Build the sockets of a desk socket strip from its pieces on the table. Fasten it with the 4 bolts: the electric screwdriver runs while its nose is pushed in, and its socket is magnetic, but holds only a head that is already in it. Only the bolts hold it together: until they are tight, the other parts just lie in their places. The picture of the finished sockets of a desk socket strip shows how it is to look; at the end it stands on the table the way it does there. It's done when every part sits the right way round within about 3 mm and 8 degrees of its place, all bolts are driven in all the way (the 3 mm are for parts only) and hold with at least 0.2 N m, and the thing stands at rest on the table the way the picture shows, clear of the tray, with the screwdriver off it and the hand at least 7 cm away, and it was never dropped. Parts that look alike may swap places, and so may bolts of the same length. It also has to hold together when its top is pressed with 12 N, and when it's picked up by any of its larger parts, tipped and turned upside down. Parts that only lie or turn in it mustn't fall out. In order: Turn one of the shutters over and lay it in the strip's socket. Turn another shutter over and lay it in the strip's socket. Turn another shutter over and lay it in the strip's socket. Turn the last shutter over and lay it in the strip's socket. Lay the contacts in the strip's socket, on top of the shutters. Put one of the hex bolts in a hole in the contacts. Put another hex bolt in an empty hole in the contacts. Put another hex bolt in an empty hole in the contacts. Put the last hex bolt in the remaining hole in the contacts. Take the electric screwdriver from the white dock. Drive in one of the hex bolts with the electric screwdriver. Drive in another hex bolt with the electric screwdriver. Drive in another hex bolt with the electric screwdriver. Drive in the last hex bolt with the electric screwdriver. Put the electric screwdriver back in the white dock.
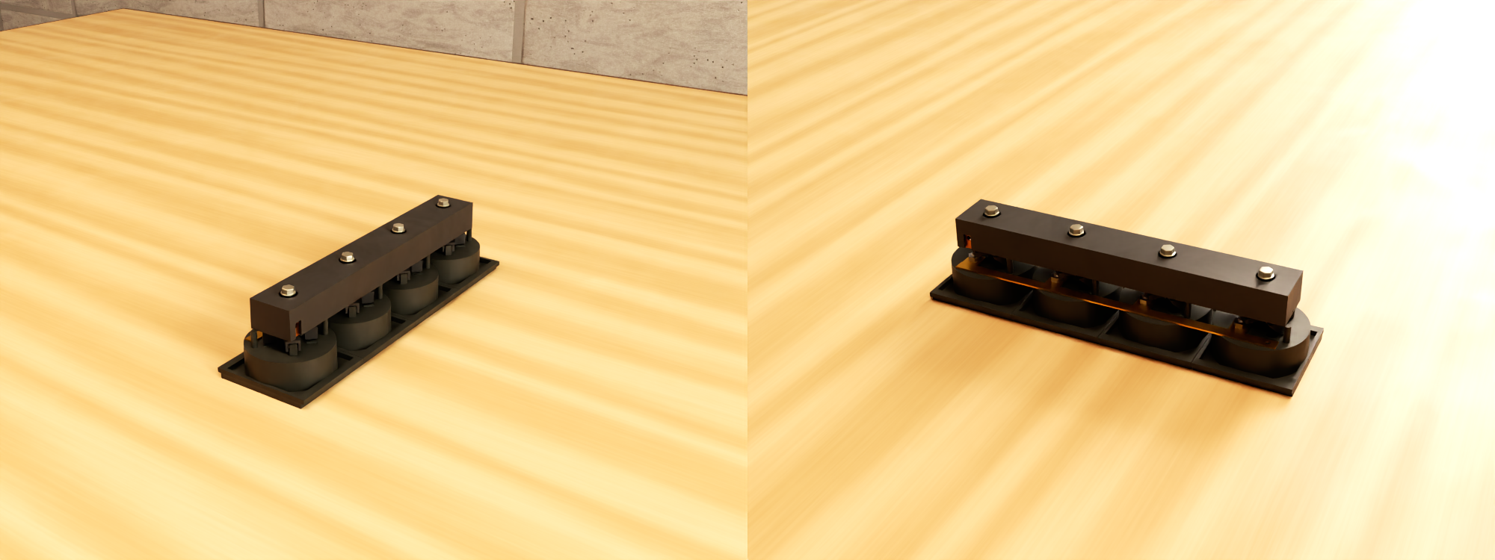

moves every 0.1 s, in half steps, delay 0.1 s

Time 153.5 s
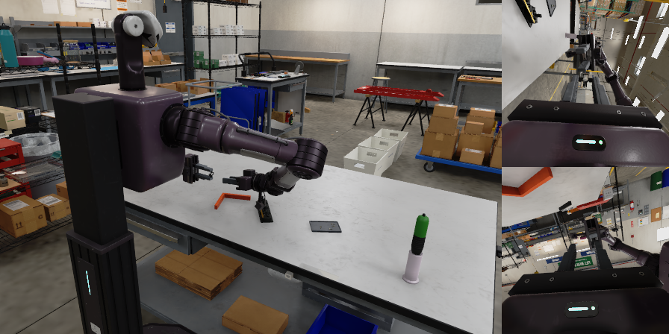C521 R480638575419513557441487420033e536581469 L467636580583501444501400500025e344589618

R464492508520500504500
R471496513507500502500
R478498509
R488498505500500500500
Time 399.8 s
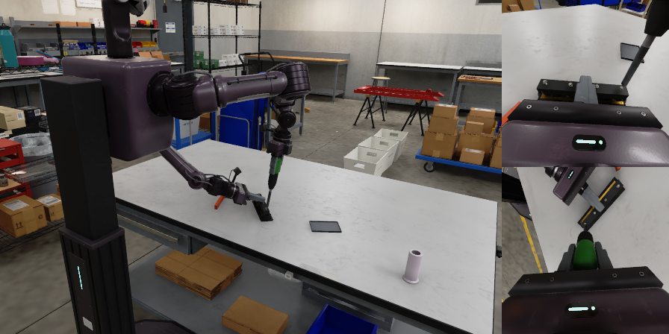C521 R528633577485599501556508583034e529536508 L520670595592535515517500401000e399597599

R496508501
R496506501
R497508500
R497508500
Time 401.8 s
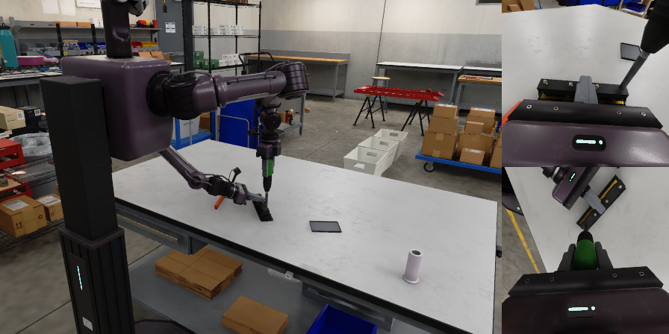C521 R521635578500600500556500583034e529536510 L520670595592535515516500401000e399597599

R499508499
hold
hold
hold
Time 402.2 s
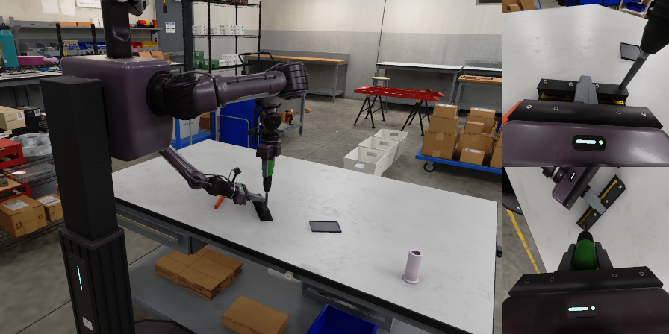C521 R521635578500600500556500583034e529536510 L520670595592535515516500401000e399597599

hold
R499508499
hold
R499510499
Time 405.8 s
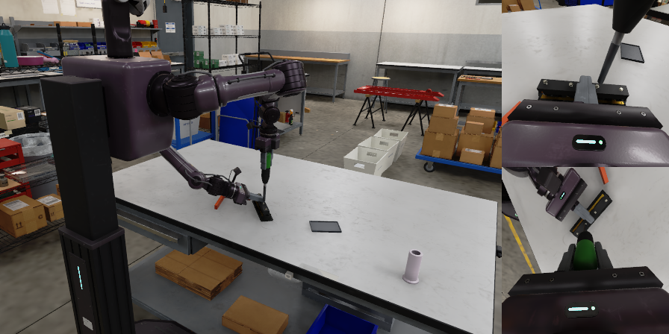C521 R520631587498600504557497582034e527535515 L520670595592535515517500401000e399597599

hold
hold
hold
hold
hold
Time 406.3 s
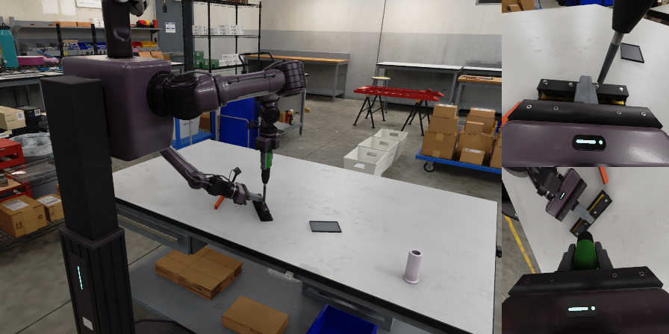C521 R520631587498600504557497582034e527535515 L520670595592535515516500401000e399597599

hold
hold
hold
hold
hold
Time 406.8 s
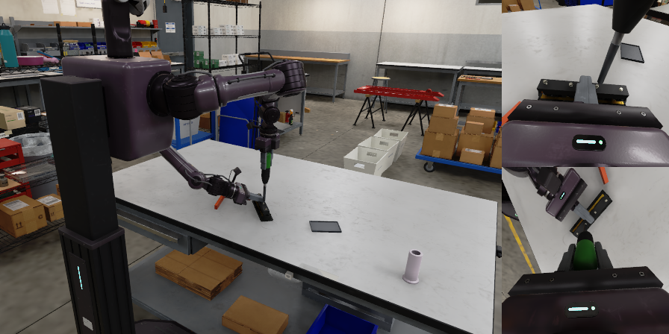C521 R520631587498600504557497582034e527535515 L520670595592535515516500401000e399597599

hold
hold
hold
hold
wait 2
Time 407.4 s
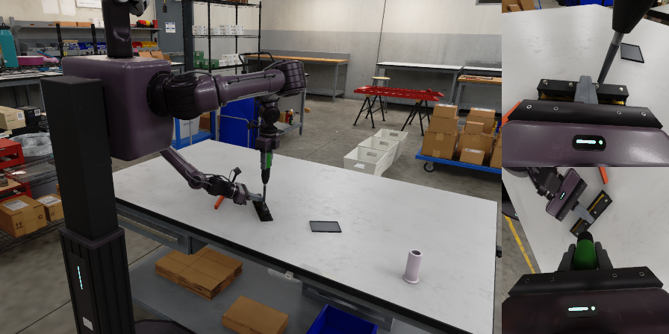C521 R520631587498600504557497582034e527535515 L520670595592535515517500401000e399597599

hold
hold
hold
hold
hold
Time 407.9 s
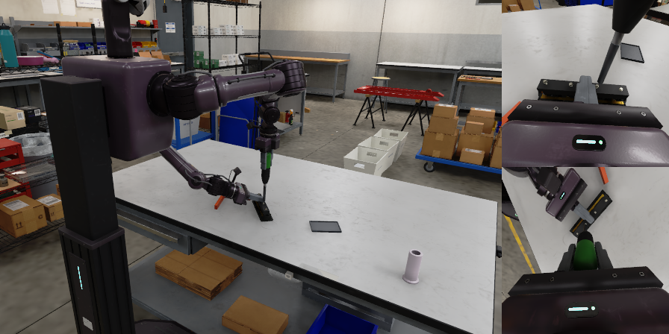C521 R520631587498600504557497582034e527535515 L520670595592535515517500401000e399597599

hold
hold
hold
hold
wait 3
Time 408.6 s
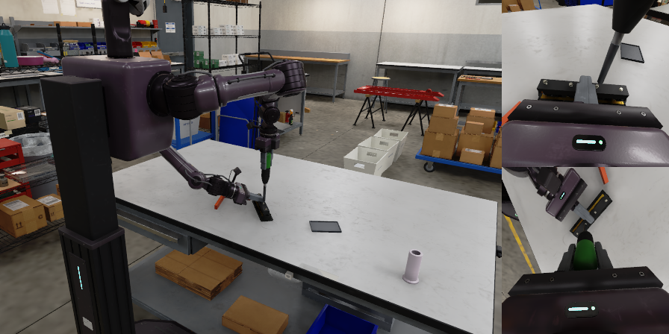C521 R520631587498600504557497582034e527535515 L520670595592535515517500401000e399597599

hold
hold
hold
hold
hold
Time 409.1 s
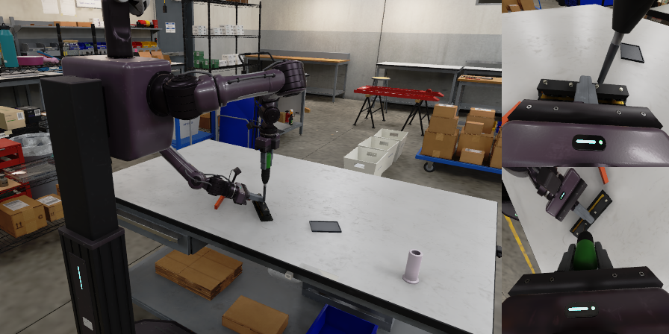C521 R520631587498600504557497582034e527535515 L520670595592535515517500401000e399597599

hold
hold
R500496500
R507500502500500506500
R515506505500500511500
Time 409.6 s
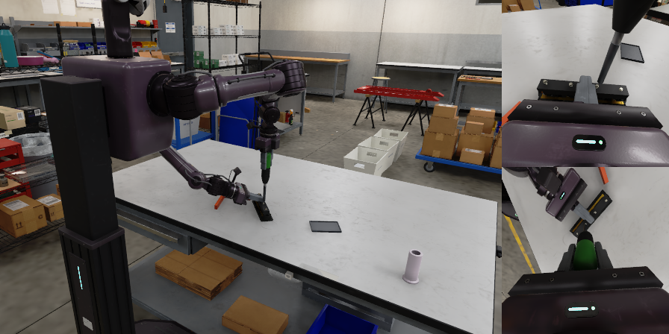C521 R520631587498600504557497582034e527535515 L520670595592535515517500401000e399597599

R511510503500500508500
R503510503
R497508503
R496506501
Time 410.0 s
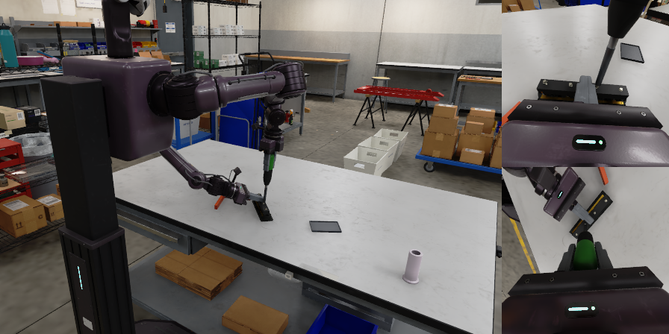C521 R522633588493600504557501582034e527537516 L520670595592535515516500401000e399597599

R497508500
R499510499
R497508500500500497500
R493508501497500494500
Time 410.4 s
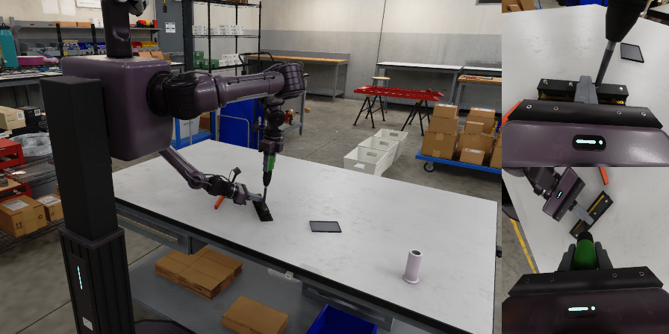C521 R522634588492600504556501583034e527537516 L520670595592535515516500401000e399597599

R490508504498500491500
R489508502496500490500
R490508504498500491500
R493508501497500494500
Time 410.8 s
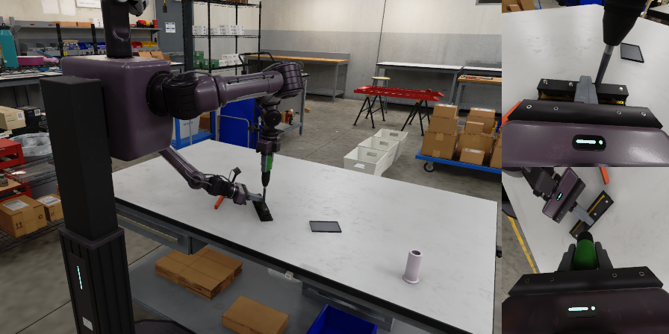C521 R520634589497600502556500583034e526537519 L520670595592535515516500401000e399597599

R496508501
R499508499
Re498498504
R500508497
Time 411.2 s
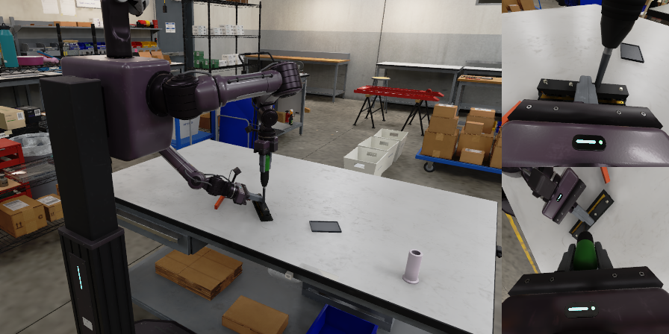C521 R519635589500600500556500583034e525537521 L520670595592535515516500401000e399597599

hold
hold
R500508500
hold
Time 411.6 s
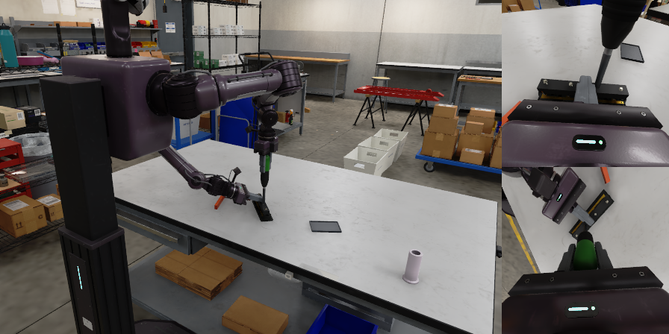C521 R519635589500600500556500583034e525536521 L520670595592535515516500401000e399597598

R499508499
hold
hold
R499508499
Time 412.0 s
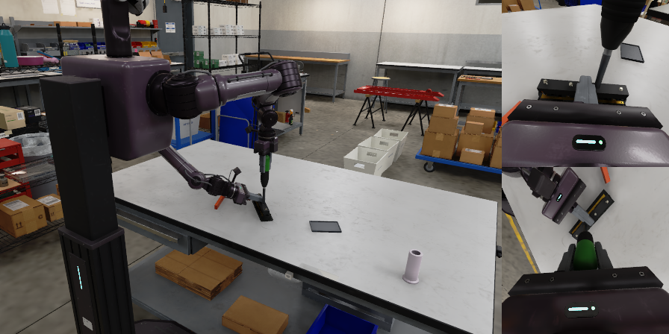C521 R519635589500600500556500583034e525536521 L520670595592535515516500401000e399597598

hold
R500508497
hold
R499510499
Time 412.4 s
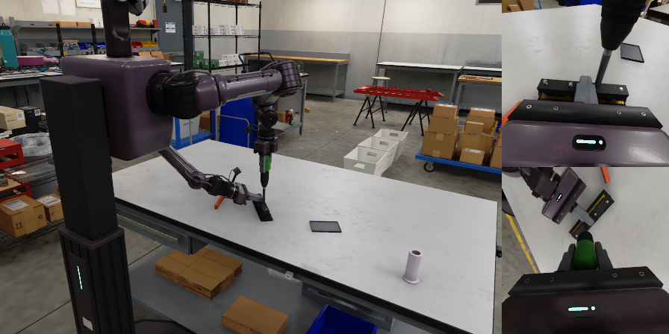C521 R519635589500600500556500583034e525536521 L520670595592535515516500401000e399597598

hold
hold
hold
hold
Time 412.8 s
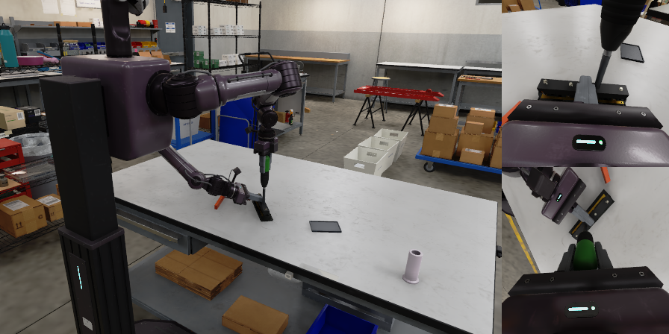C521 R519635589500600500556500583034e525536522 L520670595592535515516500401000e399597598

hold
hold
R500508500
R500510500
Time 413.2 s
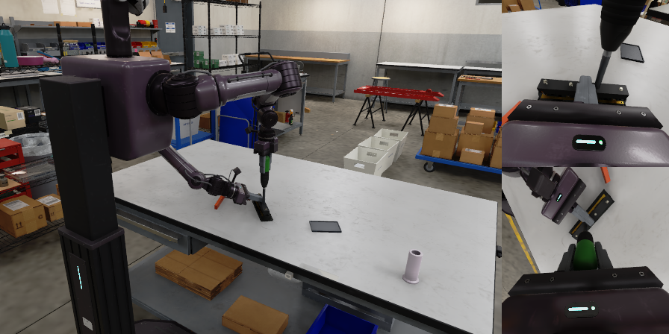C521 R519635589500600500556500583034e525536522 L520670595592535515516500401000e399597598

hold
hold
hold
R500508497
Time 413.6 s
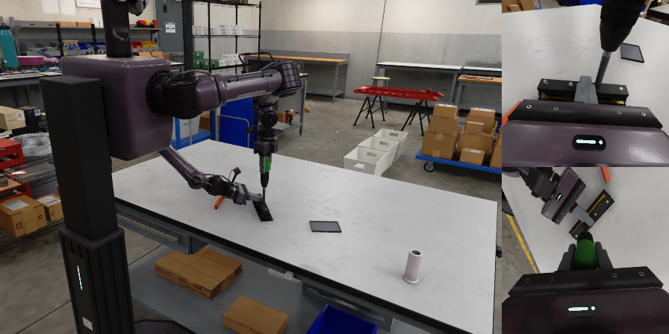C521 R519636589500600500556500583034e525537522 L520670595592535515516500401000e399597598

R501508499501502499500
hold
hold
hold
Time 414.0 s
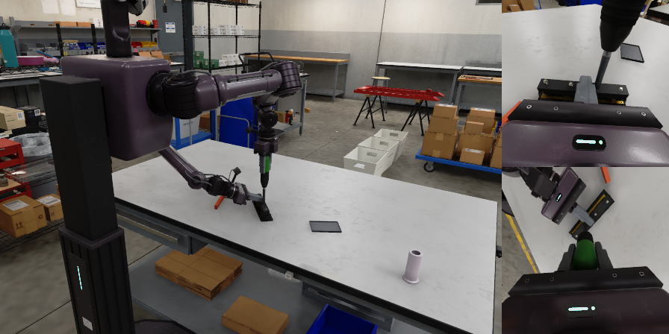C521 R519636589500600500556500583034e525537522 L520670595592535515516500401000e399597598

hold
hold
hold
R501504499
R500496497
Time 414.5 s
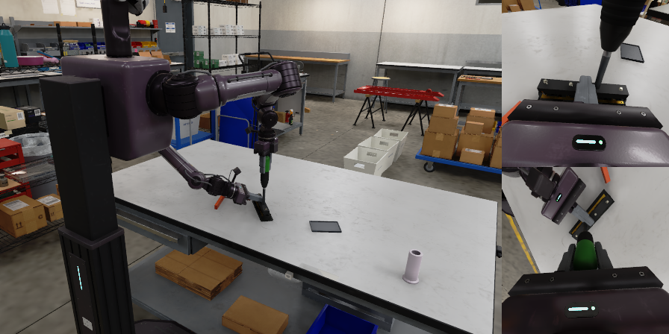C521 R519636589500600500556500583034e525536522 L520670595592535515516500401000e399597598

R500482497
R499470499
R499454501
R497448503
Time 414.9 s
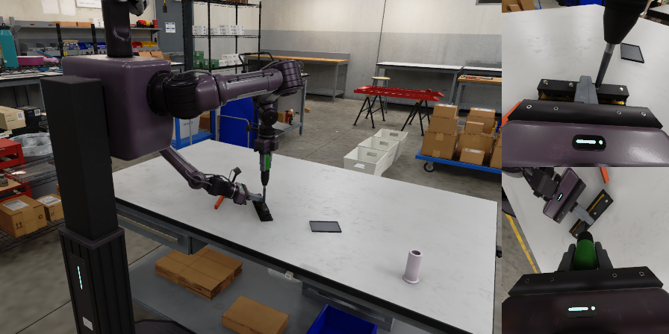C521 R519631589500600501556499583034e526534520 L520670595592535515517500401000e399597599

R494454511497500500500
R489470526494500497500e477480543
R486484540492500494500e463476566
R485492549490500495500
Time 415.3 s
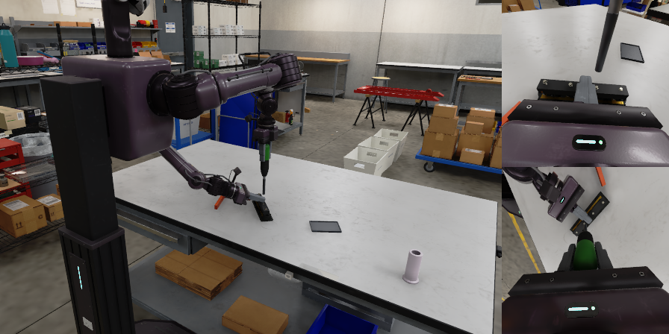C521 R518623593501600498556501583034e521529527 L520670595592535515516500401000e399597599

R485498552490500495500
R487504548492500494500
R490512536493500495500
R492528521
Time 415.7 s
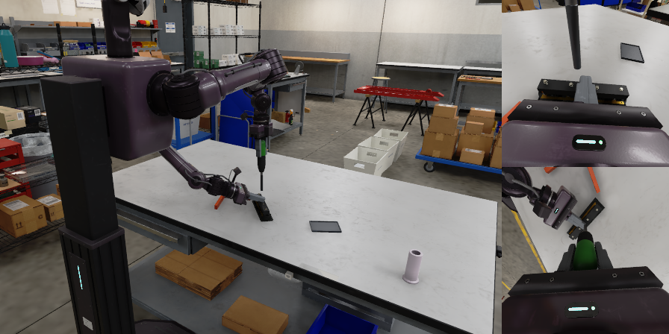C521 R515624604505599490557505582034e512530542 L520670595592535515516500401000e399597599

R497534506499500499500
R500528500
R499516499
hold
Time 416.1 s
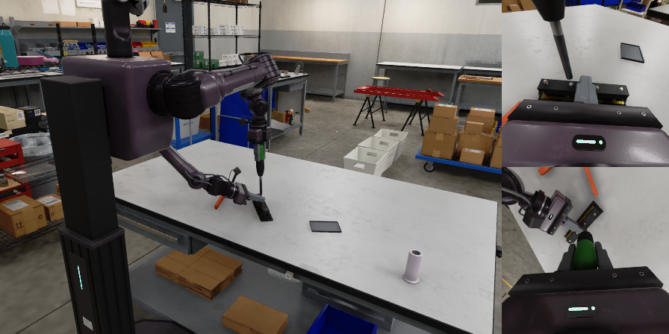C521 R515631606506599489557506582034e510534544 L520670595592535515517500401000e399597599

hold
R499498499
hold
hold
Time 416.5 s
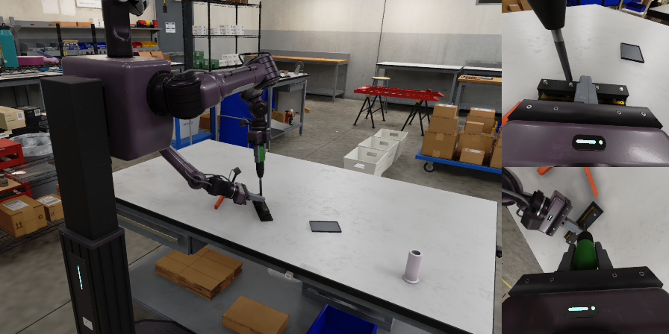C521 R515631606506599489557506582034e510534544 L520670595592535515517500401000e399597599

hold
hold
hold
hold
